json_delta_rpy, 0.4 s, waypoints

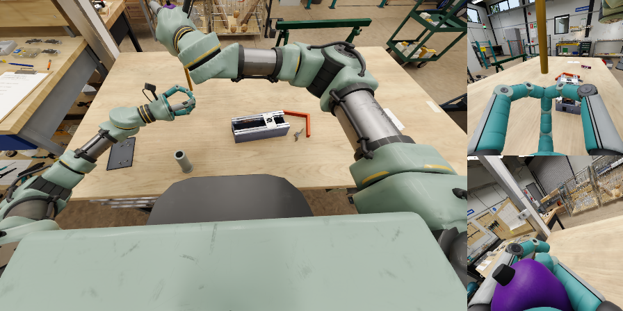R 607 158 396, 87 50 -3, 20 -40 -90, 10, tips 0 0 136, -14 -8 56, 18 -12 84. L 546 115 193, 40 -91 2, -82 -35 45, 0, tips 0 7 131, 7 -5 133, -8 -2 132. Base. Camera 92 -1 574, 49 -3 -87, -5 -100 0

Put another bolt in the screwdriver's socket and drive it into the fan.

{"right": {"position": {"x": -0.2, "y": 0.5, "z": 0.7}, "rotation": {"roll": -0.3, "pitch": 0.3, "yaw": 0.0}, "grip": 0.00, "thumb": {"thumb_x": 0.0, "thumb_y": 2.6, "thumb_z": -1.1}, "index": {"index_x": 28.0, "index_y": 21.0, "index_z": -36.0}, "middle": {"middle_x": -39.4, "middle_y": 12.9, "middle_z": -62.4}}, "left": {"position": {"x": -3.6, "y": 7.0, "z": -1.1}, "thumb": {"thumb_x": 0.0, "thumb_y": -1.7, "thumb_z": -0.8}, "index": {"index_x": -3.1, "index_y": 3.3, "index_z": -3.4}, "middle": {"middle_x": 4.9, "middle_y": 0.3, "middle_z": -2.8}}, "base": {"forward": 0.1, "left": -0.2, "turn_left": 0.0}}
